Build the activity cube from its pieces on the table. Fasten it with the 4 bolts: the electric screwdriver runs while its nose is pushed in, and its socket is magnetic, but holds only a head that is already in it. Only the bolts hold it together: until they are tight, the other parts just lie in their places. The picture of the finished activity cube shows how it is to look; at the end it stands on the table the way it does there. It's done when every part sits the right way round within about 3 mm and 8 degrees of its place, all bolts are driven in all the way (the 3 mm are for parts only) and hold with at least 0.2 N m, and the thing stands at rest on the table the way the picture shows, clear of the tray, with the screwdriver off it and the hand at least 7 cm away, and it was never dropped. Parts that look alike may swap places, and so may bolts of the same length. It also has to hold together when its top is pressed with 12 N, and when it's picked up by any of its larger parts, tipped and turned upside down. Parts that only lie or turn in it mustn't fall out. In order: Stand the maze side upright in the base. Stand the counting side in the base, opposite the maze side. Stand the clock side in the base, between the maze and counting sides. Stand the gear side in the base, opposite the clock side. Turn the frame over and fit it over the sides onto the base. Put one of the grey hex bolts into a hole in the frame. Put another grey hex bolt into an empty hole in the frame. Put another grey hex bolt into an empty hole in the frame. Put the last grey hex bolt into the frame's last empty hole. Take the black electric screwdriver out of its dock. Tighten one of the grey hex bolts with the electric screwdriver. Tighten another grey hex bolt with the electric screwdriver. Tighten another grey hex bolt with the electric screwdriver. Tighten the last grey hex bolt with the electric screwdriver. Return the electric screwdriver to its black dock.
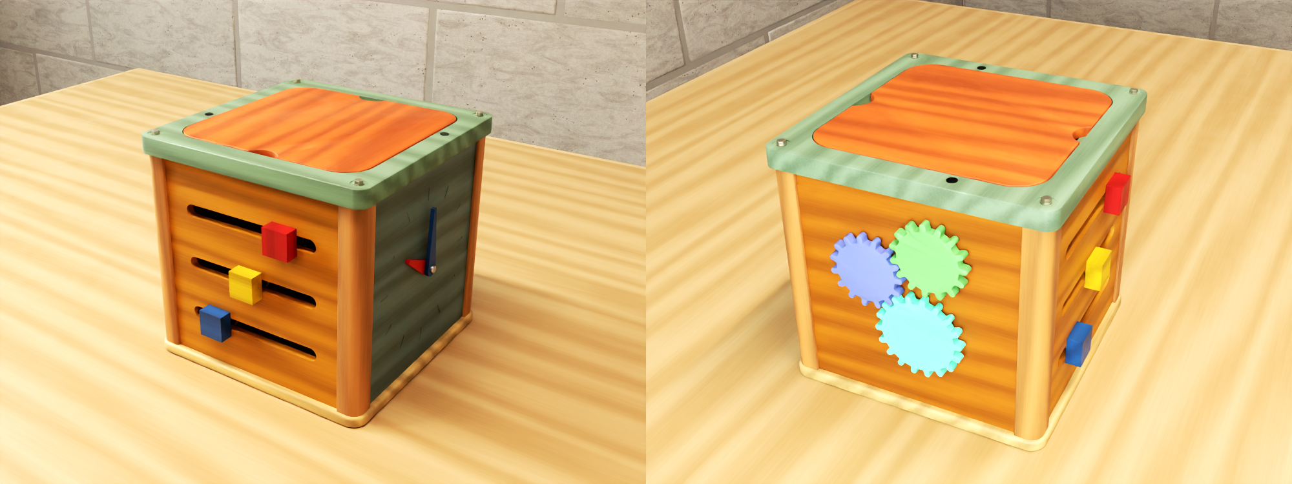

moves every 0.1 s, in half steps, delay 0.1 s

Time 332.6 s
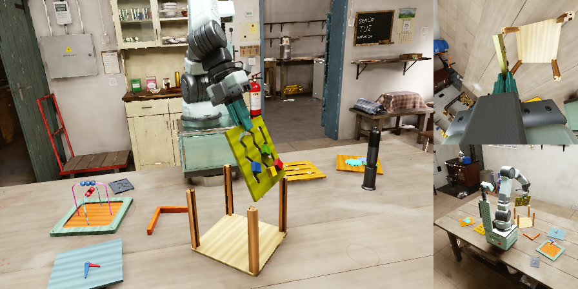C519 R515552422535590474425544550007e490452505

R500506500
R500506500
R500506500
hold
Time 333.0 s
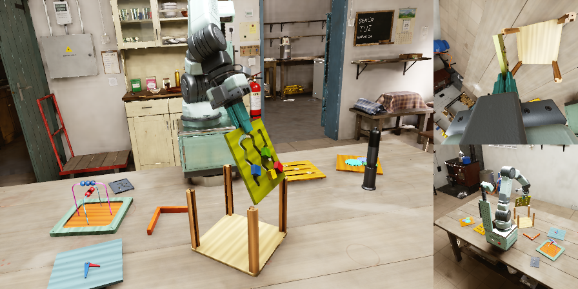C519 R514553422535590473425544550007e490453504

R500504500
R500504500
R498504501
R498502501
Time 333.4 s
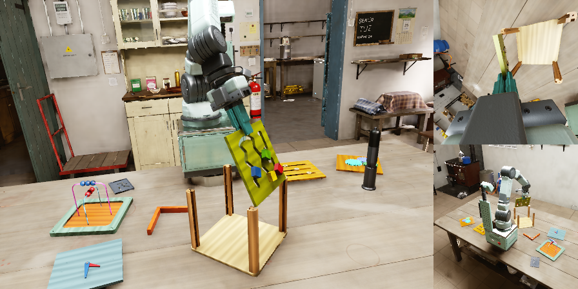C519 R515554422535590473425544549007e490453503

R500498500
hold
hold
hold
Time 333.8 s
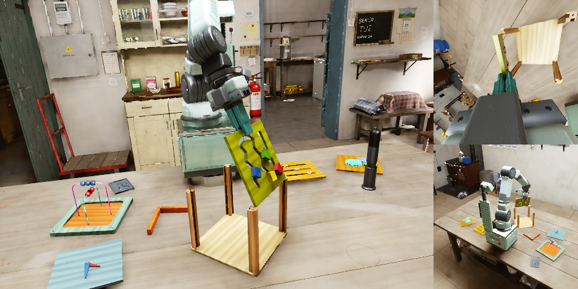C519 R514554422535590473425544550007e490453503

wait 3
R501500502
R502500504
R501500502
R497502499501500497500
R497502497503500497500
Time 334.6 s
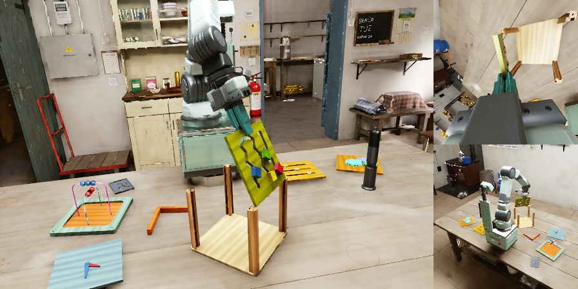C519 R515555422536590473425544550007e490453504

R496502495504500498500
R502500495505500502500
R506496493507500508500
R511492491509500511500
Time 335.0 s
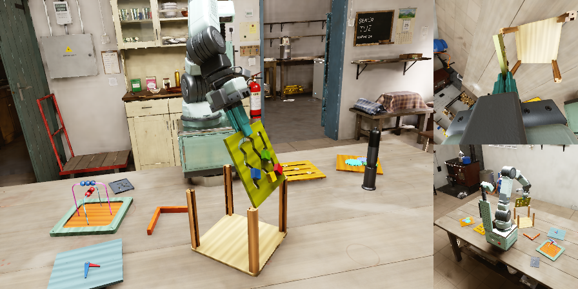C519 R514555421535591476425542551007e490453502

R514492488510500515500
R516494487511500517500
R519494488510502515500
R517494489510500513500
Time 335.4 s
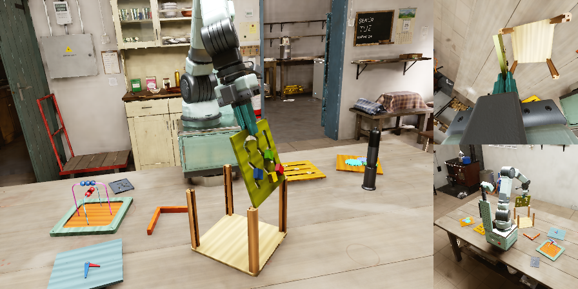C519 R517553419526595483422530554007e495455499

R517494489510498513500
R515496490510500513500
R515496490509502516500
R517498489509500516500
